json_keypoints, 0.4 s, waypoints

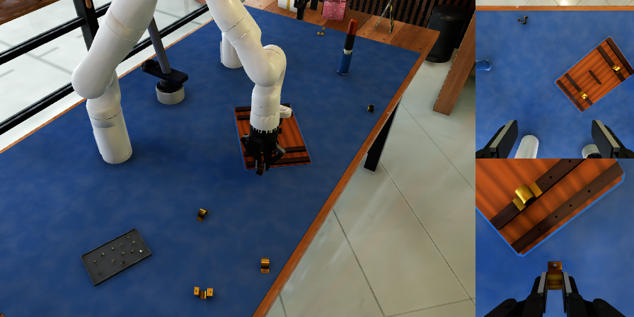R 496 -177 833, 0 0 -100, 100 6 0, 18. L 415 198 1113, 0 0 -100, 0 -100 0, 85. Camera 875 -878 1617, -40 60 -70, 84 55 0
{"right": {"points": [496.1, -177.1, 953.3, 477.5, -178.1, 833.3, 515.0, -176.0, 833.3]}, "left": {"points": [415.4, 198.0, 1233.1, 415.1, 145.3, 1113.1, 415.1, 250.7, 1113.1]}}

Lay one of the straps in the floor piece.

{"right": {"points": [488.9, -144.8, 959.7, 473.6, -139.0, 839.7, 504.1, -150.6, 839.7]}, "left": {"points": [415.3, 197.9, 1233.1, 415.1, 145.2, 1113.1, 415.2, 250.6, 1113.1]}}
